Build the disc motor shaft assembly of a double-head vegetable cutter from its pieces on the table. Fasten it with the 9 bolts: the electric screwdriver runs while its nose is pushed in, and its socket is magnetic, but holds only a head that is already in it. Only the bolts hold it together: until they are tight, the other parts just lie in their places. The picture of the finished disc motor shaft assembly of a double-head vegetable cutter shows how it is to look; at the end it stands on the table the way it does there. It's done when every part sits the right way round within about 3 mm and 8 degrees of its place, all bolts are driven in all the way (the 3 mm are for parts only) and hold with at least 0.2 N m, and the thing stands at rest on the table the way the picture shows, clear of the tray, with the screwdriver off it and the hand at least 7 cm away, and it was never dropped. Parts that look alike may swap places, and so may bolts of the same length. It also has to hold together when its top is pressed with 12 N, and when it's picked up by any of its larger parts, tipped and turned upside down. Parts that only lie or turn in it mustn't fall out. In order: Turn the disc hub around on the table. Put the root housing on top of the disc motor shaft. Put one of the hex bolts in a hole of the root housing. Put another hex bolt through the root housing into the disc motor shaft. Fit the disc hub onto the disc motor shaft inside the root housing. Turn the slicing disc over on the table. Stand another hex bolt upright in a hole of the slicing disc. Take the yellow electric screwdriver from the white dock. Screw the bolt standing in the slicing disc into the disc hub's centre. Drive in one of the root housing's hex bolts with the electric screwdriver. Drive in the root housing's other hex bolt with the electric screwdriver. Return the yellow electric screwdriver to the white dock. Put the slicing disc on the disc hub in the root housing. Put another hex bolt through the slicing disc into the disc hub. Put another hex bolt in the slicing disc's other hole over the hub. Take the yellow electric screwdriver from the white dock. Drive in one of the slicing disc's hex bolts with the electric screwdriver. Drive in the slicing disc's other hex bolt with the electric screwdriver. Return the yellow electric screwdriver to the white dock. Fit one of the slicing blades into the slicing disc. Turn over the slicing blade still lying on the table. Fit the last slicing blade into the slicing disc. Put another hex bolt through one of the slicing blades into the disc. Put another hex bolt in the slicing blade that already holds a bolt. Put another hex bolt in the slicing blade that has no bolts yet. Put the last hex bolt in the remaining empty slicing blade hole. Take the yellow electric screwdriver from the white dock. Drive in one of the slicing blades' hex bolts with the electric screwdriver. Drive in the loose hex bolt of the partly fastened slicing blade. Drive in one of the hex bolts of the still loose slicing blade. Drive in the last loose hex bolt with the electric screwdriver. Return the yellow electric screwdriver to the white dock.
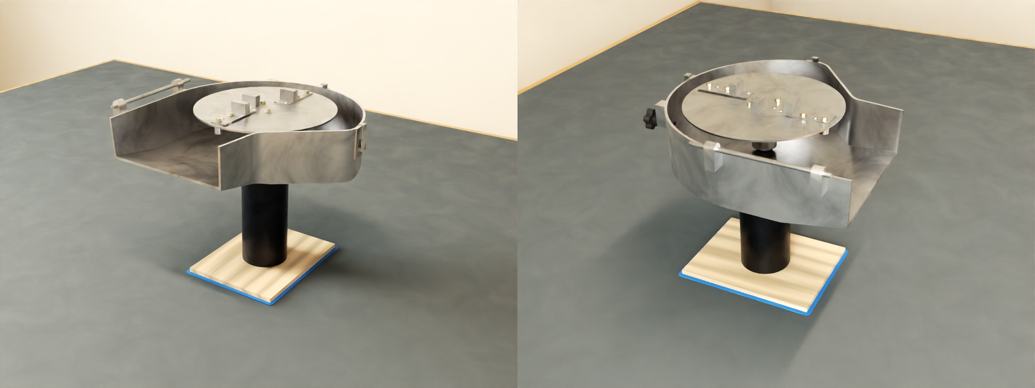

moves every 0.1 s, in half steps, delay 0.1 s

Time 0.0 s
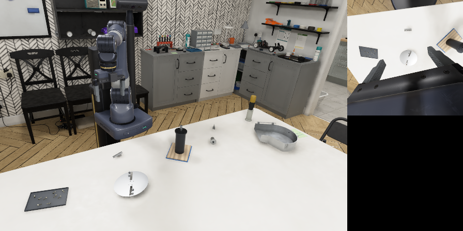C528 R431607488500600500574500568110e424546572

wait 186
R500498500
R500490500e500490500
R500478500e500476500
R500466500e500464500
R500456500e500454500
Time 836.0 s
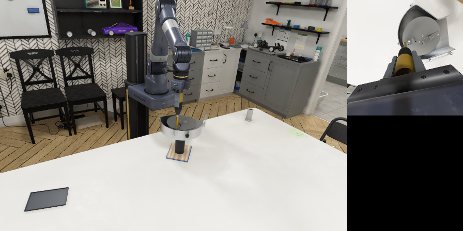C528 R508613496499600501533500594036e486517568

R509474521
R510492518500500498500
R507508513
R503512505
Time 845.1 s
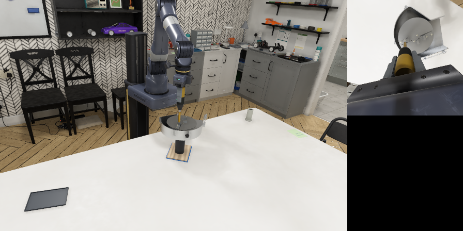C528 R510610501500600500533500594036e486515573

R493508504
R497508503
R498506500
R498504500
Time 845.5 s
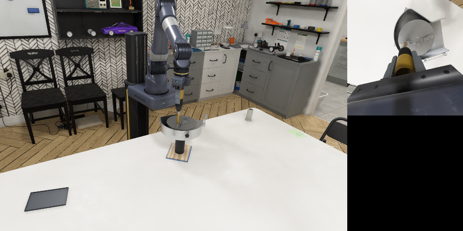C528 R509613501500600500533500594036e486515572

R498504500
hold
R500502502
R500502502
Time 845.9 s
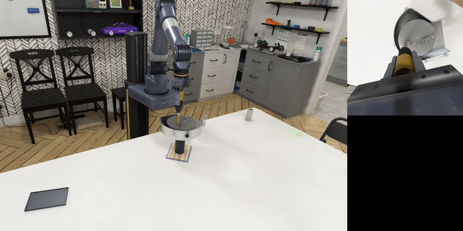C528 R508614501500600500533500594036e486515571

R500504502
R500508500
R500510502
R500508502
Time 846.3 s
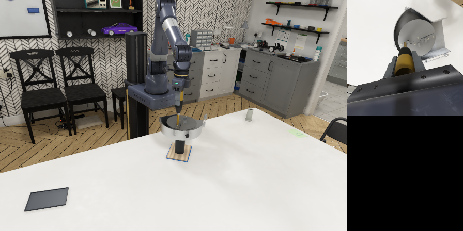C528 R509615501500600500533500594036e486515571

R500508502
hold
hold
hold
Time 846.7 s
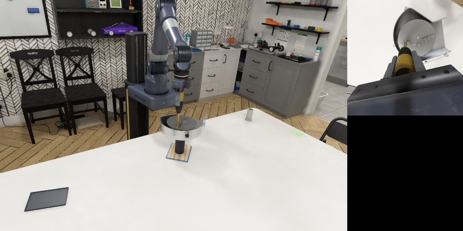C528 R509616501500600500533500594036e486515571

hold
hold
R500506500
hold
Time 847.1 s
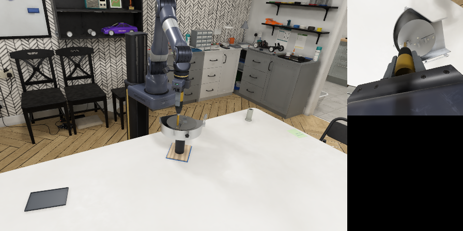C528 R509616501500600500533500594036e486515571

hold
hold
hold
hold
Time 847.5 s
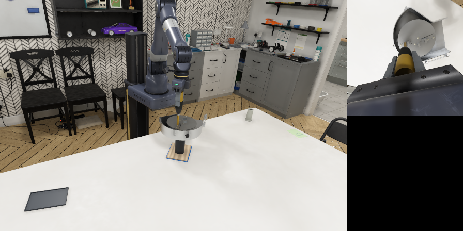C528 R509616501500600501533500594036e486515571

R500506500
hold
hold
hold
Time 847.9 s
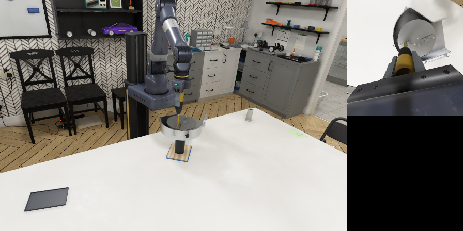C528 R509616501500600501533500594036e486516571

hold
hold
hold
R500506500
